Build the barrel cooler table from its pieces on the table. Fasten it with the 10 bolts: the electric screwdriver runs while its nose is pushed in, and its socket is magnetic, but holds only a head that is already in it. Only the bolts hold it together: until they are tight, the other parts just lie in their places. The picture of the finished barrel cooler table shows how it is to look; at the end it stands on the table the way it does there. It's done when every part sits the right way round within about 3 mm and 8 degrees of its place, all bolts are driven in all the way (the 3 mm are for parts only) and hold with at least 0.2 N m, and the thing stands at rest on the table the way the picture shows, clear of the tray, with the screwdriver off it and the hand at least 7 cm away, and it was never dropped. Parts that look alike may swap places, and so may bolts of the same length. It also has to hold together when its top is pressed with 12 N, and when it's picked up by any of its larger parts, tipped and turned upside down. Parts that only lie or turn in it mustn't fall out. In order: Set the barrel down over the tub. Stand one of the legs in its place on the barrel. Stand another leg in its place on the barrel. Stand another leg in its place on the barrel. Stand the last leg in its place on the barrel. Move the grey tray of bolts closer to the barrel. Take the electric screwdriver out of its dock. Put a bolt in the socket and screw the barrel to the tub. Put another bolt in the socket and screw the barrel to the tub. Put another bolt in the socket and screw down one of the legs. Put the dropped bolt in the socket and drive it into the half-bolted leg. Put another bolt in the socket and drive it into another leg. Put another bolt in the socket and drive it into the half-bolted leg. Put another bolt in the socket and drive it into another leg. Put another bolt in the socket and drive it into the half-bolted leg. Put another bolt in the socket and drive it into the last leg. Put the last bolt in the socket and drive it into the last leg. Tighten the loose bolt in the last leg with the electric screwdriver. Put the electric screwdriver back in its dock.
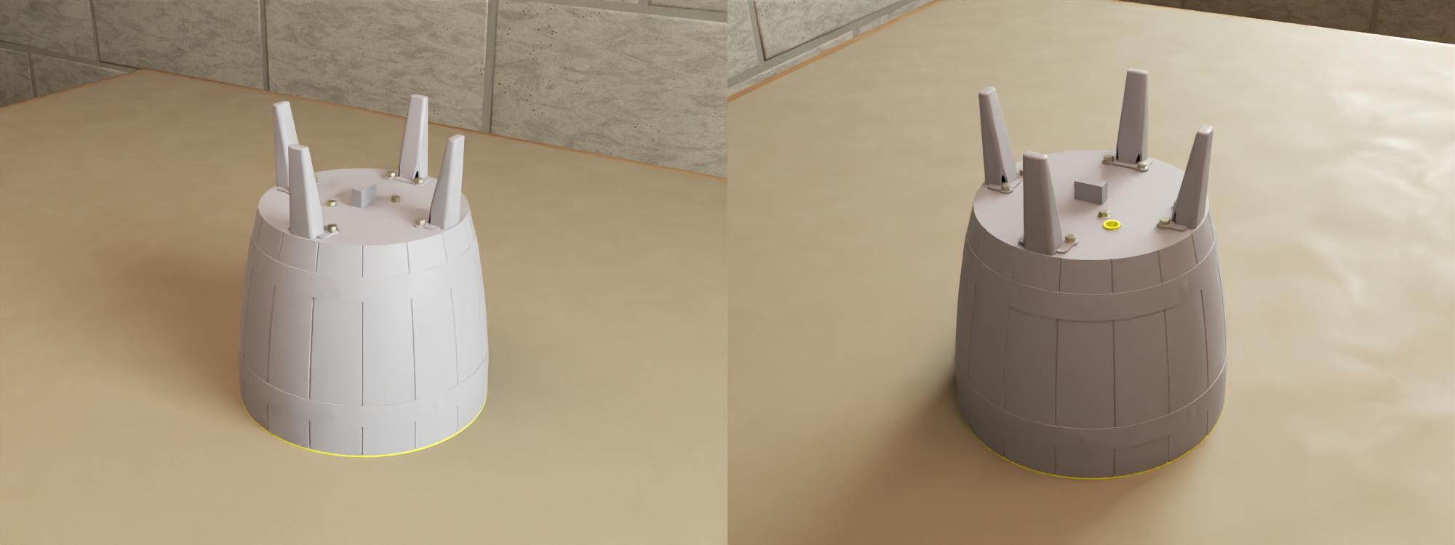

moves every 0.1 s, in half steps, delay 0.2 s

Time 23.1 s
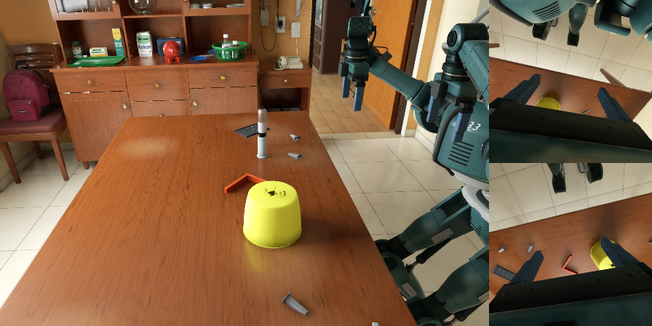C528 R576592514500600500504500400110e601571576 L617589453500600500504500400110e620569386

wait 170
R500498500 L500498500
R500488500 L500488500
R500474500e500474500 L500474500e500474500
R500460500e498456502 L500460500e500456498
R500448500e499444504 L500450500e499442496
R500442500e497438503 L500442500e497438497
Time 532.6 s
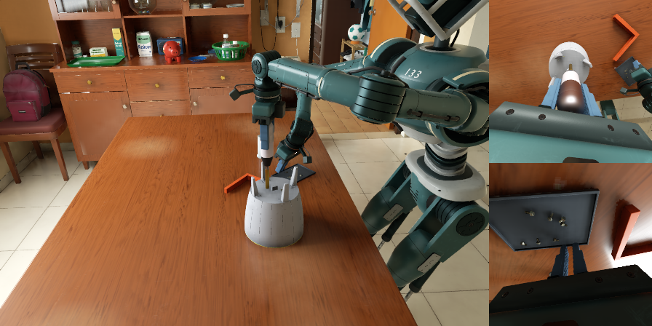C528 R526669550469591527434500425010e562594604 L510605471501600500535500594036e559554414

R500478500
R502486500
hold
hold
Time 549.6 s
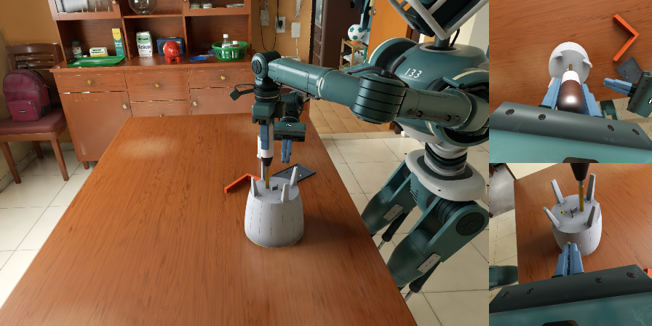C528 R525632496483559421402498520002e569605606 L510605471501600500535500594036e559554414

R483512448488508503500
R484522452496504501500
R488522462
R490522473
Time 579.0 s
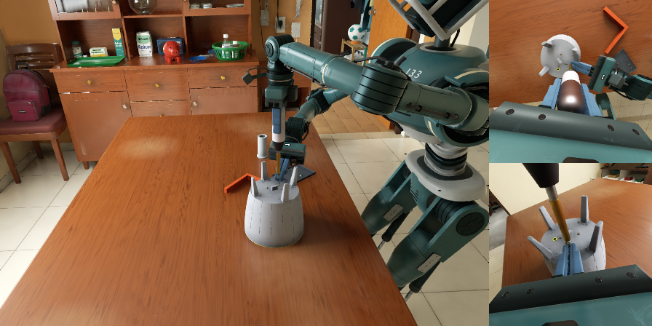C528 R519637479467541415407500536002e568618594 L518597478501600500535500594036e559550416

L500504500
L498504500
L498502500
hold
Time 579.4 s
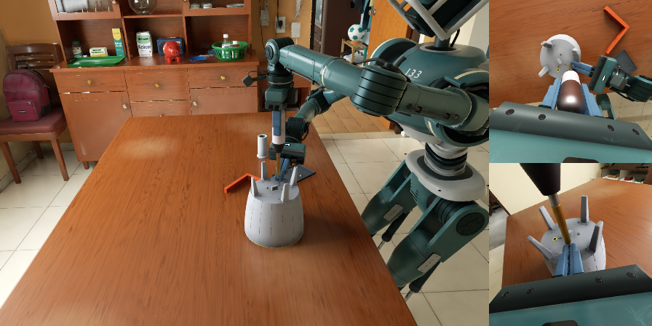C528 R519637479467541415407500536002e568618594 L518598478501600500535500594036e559550416

hold
hold
hold
L500498500
hold
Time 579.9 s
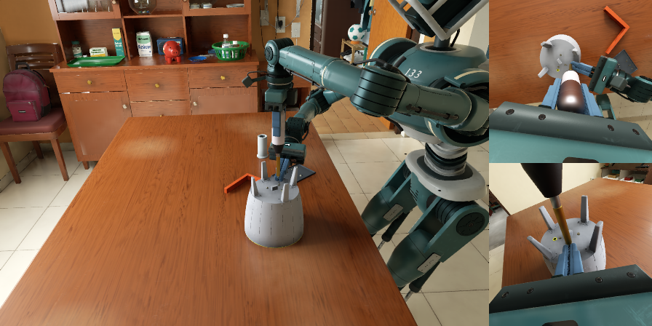C528 R519637479467541415407500536002e568618594 L518599478501600500535500594036e559551416

hold
hold
hold
hold
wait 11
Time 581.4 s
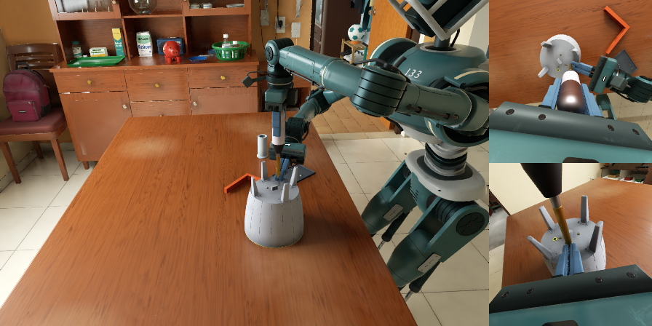C528 R519637479467541415407500536002e568618594 L518599478501600500535500594036e559551416

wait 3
L500500500
L500502502500492500500e502494500
L500502500500470500500
L500502500500452500500
L500502500500442500500
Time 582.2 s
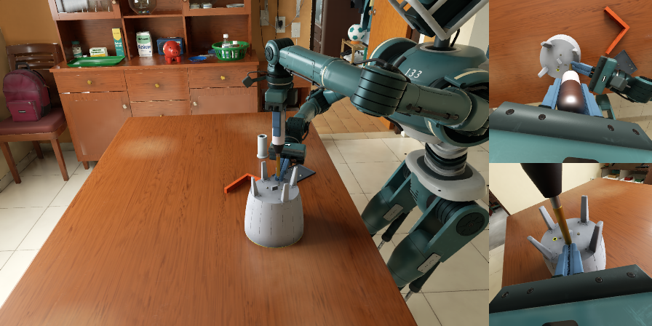C528 R519637479467541415407500536002e568618594 L518599478501600500533500594036e559550416

L500502500498440500500
L498502500498440500500
L498502500500440500500
L498500500500440500500
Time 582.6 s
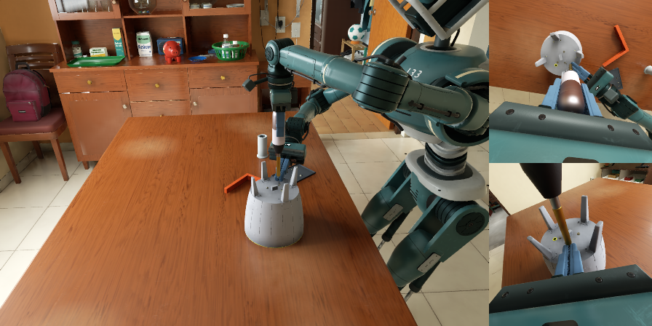C528 R519637479467541415407500536002e568618594 L519599478501600500495500600036e559549416

L500496500498440500500e505484503
L500498502498442500500
L498498502498440500500
L498498502498440500500
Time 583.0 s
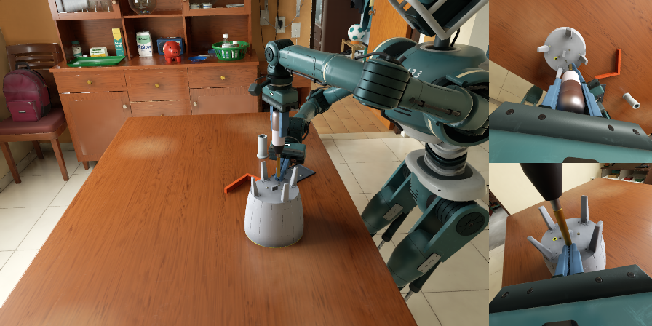C528 R519637479467541415407500536001e568618594 L519600479501600500448500585036e560546416

L498498500500448500500
L500498500500470500500
hold
hold
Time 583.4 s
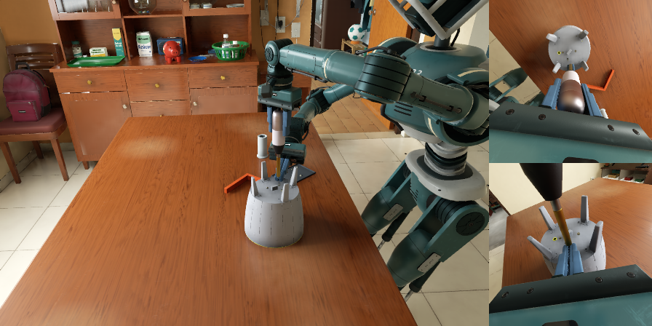C528 R519637479467541415407500536001e568618594 L518600479501600500419501559036e560545417

hold
hold
hold
hold
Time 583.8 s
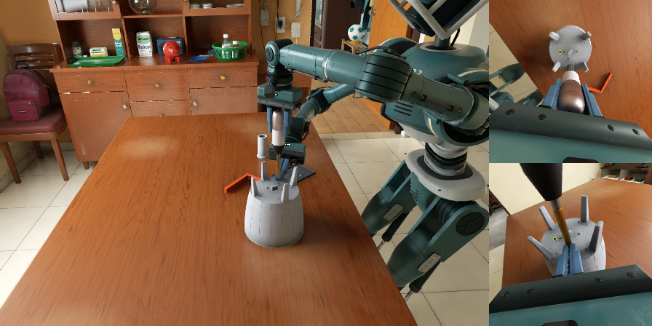C528 R519637479467541415407500536001e568618594 L518600479501600500419501558036e560545417

hold
hold
hold
hold
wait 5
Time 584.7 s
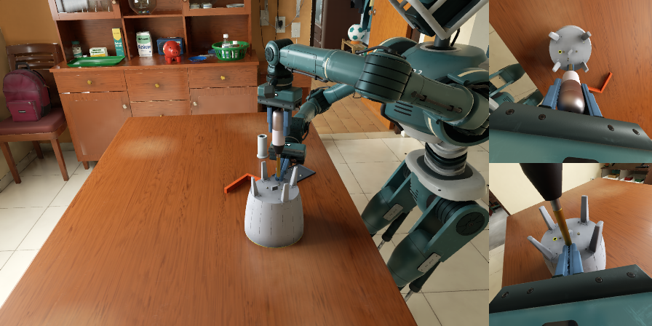C528 R519637479467540415407500536001e568618594 L518600479501600500419501558036e560545417

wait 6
R500510500502500498514
R500510500502500498512
hold
R500510502
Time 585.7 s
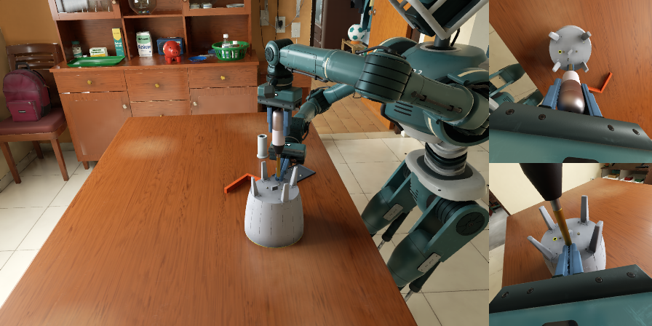C528 R519637479467540414407500536005e568618594 L518599479501600500419501558036e560545417

hold
hold
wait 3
L498496500
L498492500
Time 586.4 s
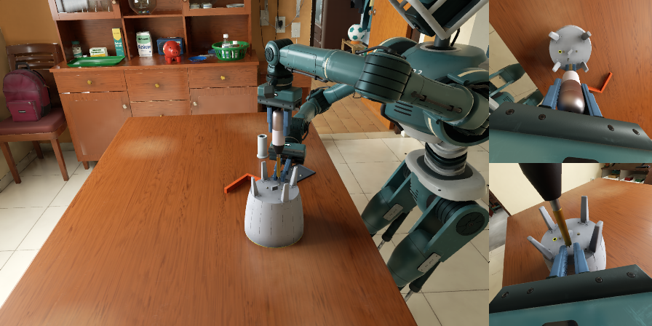C528 R519637479467540414407500536013e568618594 L518600479501600500419501558036e560545417

L500488500500512500500
L500488498500528500500
L500492498500544500500
L500496498502554500500
